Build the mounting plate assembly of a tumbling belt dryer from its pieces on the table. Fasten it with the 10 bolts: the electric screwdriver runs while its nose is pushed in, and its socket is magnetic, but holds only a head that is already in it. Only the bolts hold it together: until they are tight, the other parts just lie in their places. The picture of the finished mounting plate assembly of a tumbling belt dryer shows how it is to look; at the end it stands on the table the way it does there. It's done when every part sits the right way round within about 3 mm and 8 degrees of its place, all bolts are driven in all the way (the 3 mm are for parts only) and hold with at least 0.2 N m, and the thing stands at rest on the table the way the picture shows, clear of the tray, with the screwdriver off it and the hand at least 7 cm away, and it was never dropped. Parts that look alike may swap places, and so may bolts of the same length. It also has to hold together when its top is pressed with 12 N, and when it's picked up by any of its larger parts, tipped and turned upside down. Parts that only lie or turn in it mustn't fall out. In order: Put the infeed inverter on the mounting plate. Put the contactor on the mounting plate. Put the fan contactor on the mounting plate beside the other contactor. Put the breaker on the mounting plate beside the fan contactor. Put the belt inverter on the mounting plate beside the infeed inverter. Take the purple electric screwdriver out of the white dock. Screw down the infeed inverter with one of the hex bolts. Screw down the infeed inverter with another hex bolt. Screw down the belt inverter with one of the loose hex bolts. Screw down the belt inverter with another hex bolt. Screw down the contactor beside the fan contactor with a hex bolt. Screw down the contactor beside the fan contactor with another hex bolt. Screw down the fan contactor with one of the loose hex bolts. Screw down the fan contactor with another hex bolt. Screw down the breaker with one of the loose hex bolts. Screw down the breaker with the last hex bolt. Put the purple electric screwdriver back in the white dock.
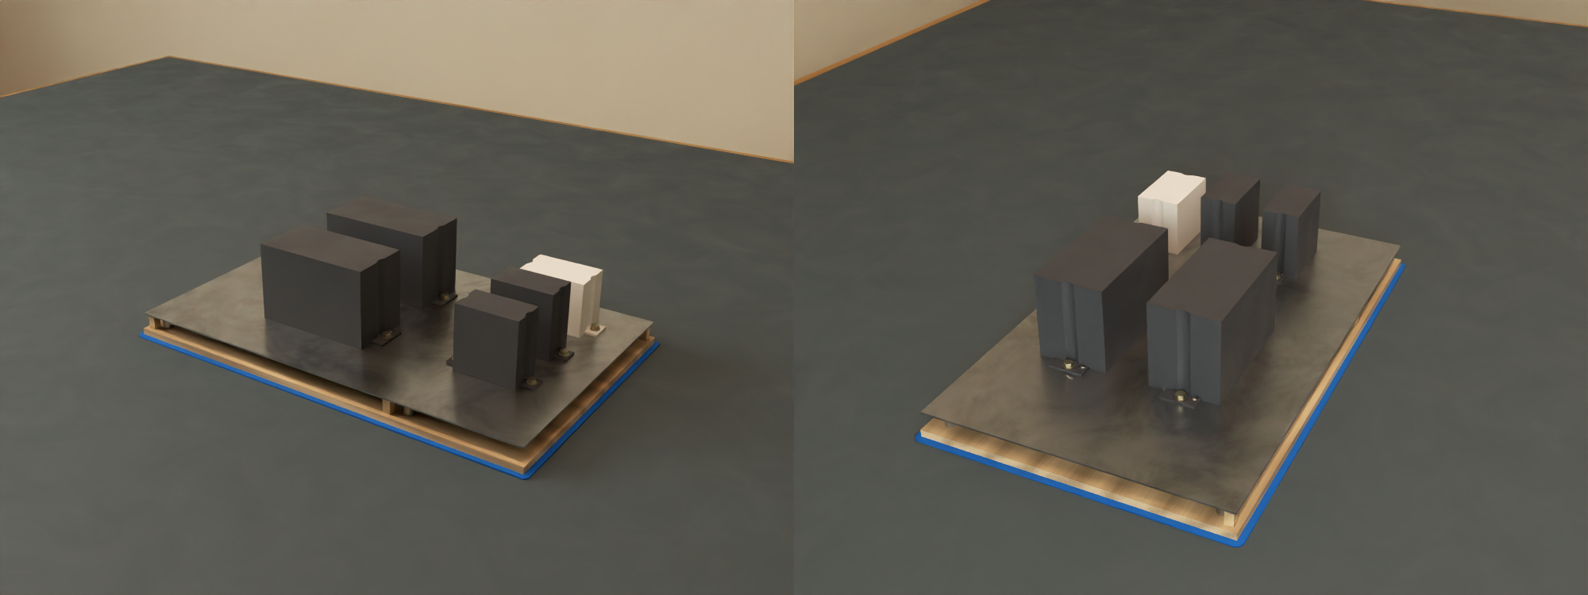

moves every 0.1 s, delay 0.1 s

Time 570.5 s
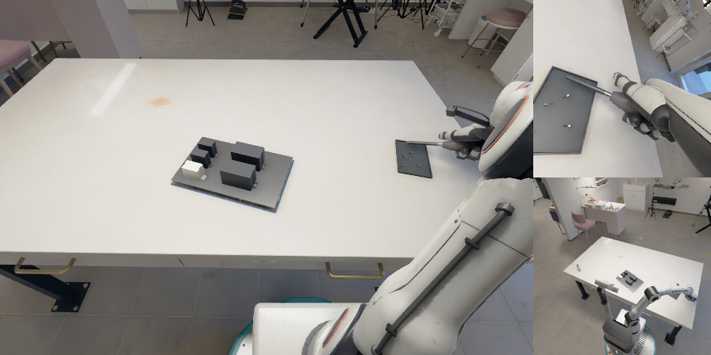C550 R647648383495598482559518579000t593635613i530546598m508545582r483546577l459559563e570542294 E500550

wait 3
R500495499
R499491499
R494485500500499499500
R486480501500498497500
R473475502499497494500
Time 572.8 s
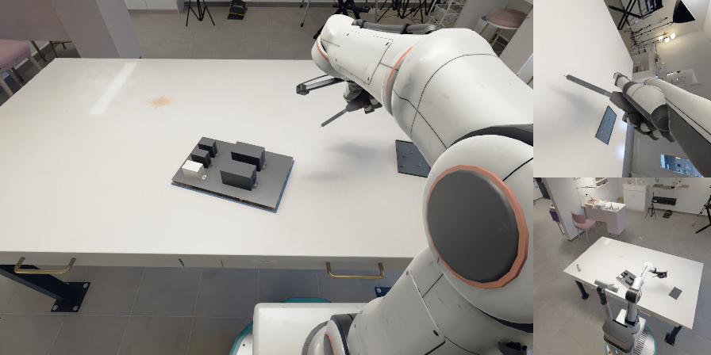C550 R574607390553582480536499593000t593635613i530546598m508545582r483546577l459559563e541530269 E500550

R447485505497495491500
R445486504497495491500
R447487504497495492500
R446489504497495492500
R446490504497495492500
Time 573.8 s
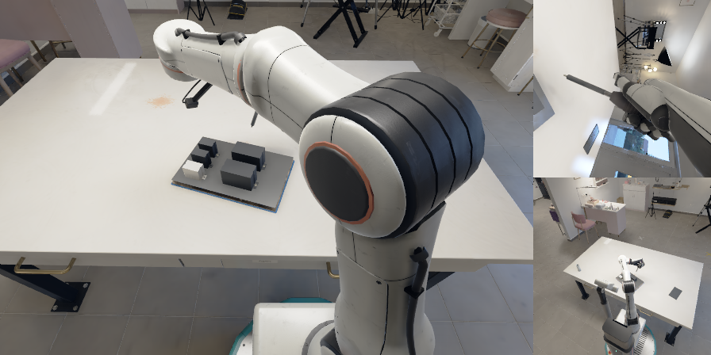C550 R517593395582556489515497599000t593635613i530546598m508545582r483546577l459559563e523536287 E500550

R447496502497495492500
R447497502497496491500
R446498502498496491500
R445499502498495491500
R449500501498495492500
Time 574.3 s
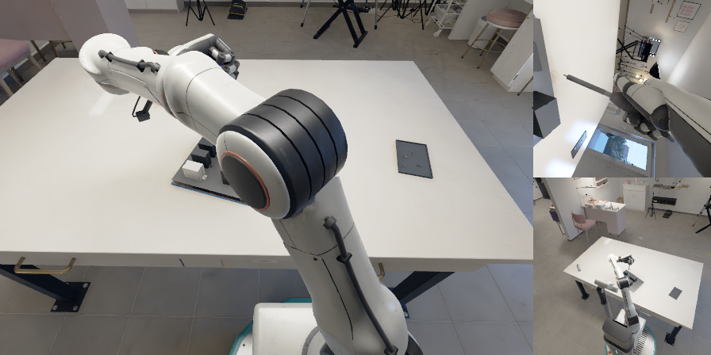C550 R487590397591541495506499600000t593635613i530546598m508545582r483546577l459559563e504546297 E500550

R452503502498495492500
R466512501499496494500
R481521499499498496500
R495522497
R503519497
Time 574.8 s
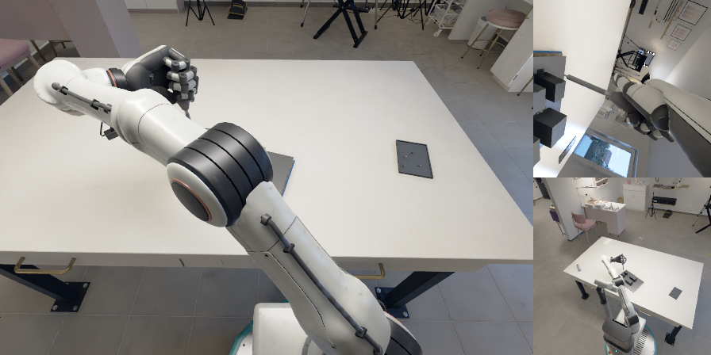C550 R466596398596527501498502600000t593635613i530546598m508545582r483546577l459559563e489561302 E500550

R506515498
R505512498
R504509498
R503505498
hold
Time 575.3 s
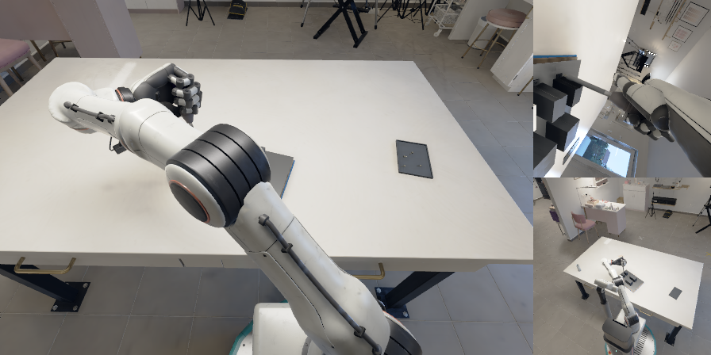C550 R468604397596527501498502600000t593635613i530546598m508545582r483546577l459559563e489560302 E500550

hold
R501498499500500502500
hold
hold
hold
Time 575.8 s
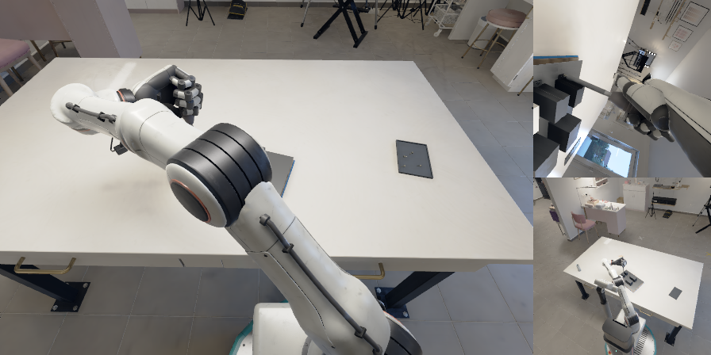C550 R468604397596528501498502600000t593635613i530546598m508545582r483546577l459559563e489560302 E500550

hold
hold
hold
hold
hold
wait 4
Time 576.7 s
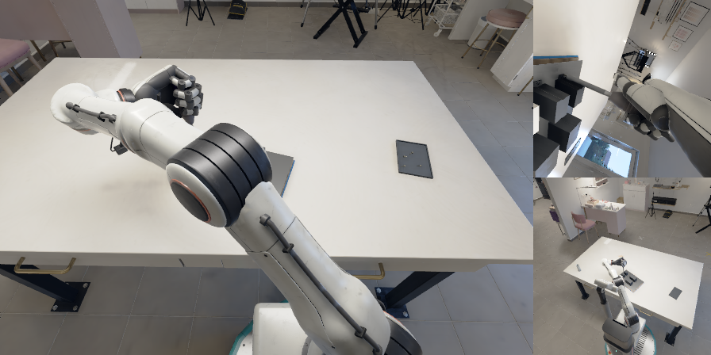C550 R468604397596528501498502600000t593635613i530546598m508545582r483546577l459559563e489560302 E500550

hold
hold
hold
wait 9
R502499499
R503499499
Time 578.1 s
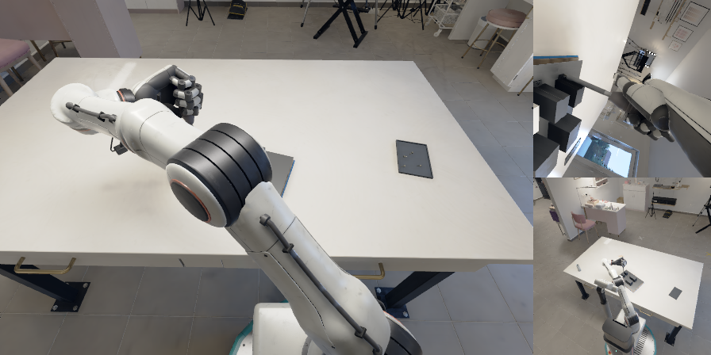C550 R468604397596528501498502600000t593635613i530546598m508545582r483546577l459559563e489560302 E500550

R504499499
R504500499
R504500499
hold
R501499498
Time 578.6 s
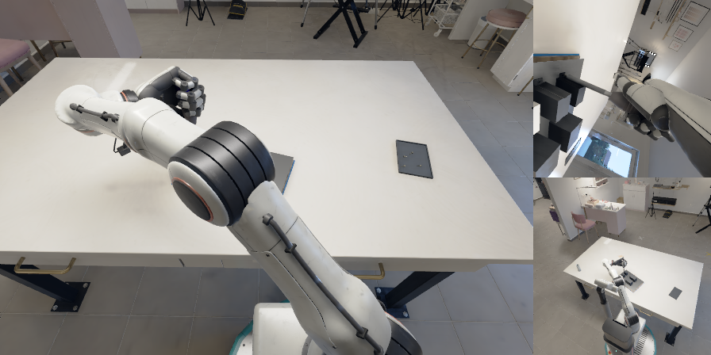C550 R469605397596528501498502600000t593635613i530546598m508545582r483546577l459559563e490559302 E500550

R500500498
R500500499
R501500499
R501500499
hold
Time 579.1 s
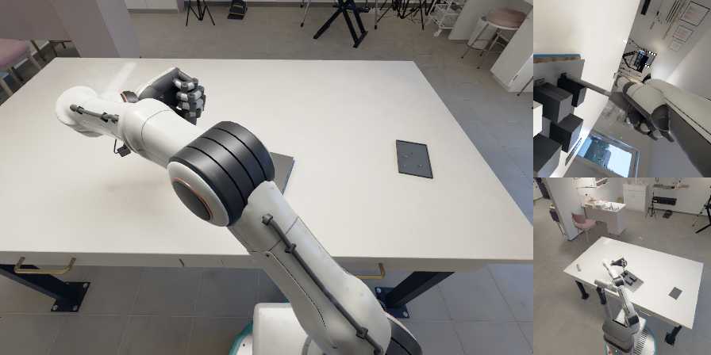C550 R469606397596528501498502600000t593635613i530546598m508545582r483546576l459559563e490559302 E500550

R501498499
hold
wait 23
R502499500
R503499500
hold
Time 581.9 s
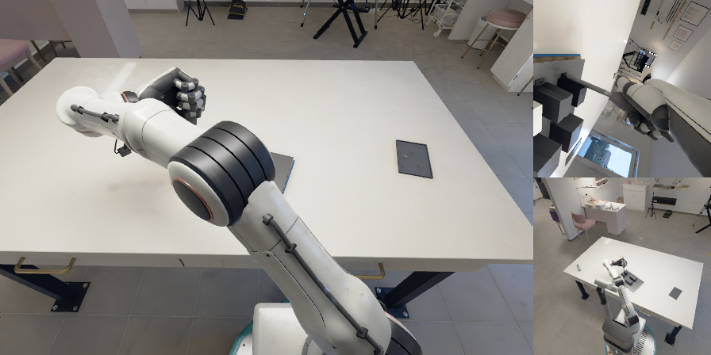C550 R470606397596528501498502600000t593635613i530546598m508545582r483546576l459559563e490559302 E500550

R501499499
R500500500
R499500500
R499499500
R499499499
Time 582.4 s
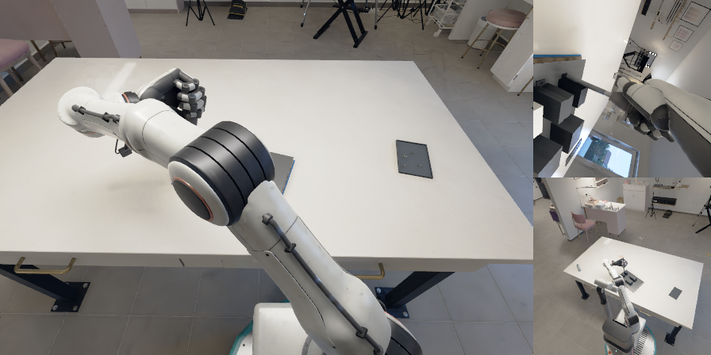C550 R469606398596528501498502600000t593635613i530546598m508545582r483546576l459559563e490559302 E500550

R499499498
R500499497
R501499497
R502499497
R502499498
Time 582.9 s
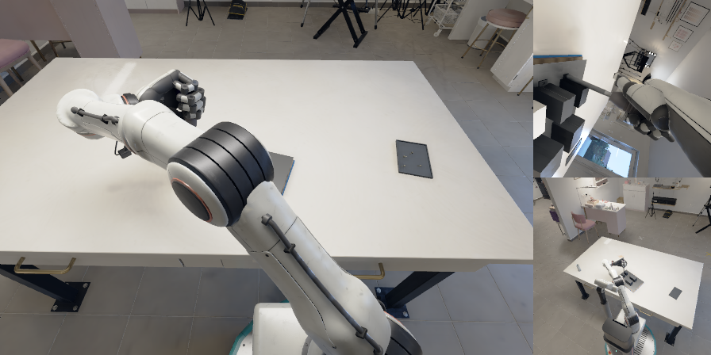C550 R469607397596528501498502600000t593635613i530546598m508545582r483546576l459559563e490559302 E500550

R503499500
hold
R502499501
R500499500
hold
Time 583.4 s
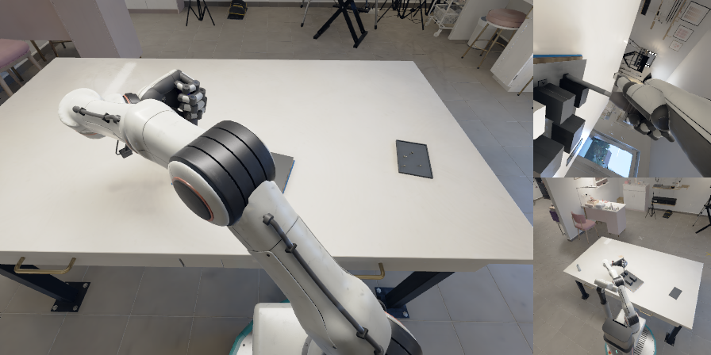C550 R470607397596528501498502600000t593635613i530546598m508545582r483546576l459559563e490559302 E500550

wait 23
R501500499
R501501500
R502501500
R502501500
R502501499
R502501499
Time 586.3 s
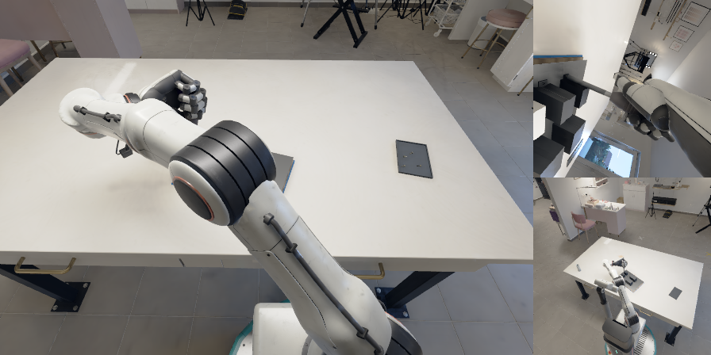C550 R470607398596529501498503600000t593635613i530546598m508545582r483546576l459559563e490559302 E500550

R502501499
hold
R502502500
hold
hold
hold
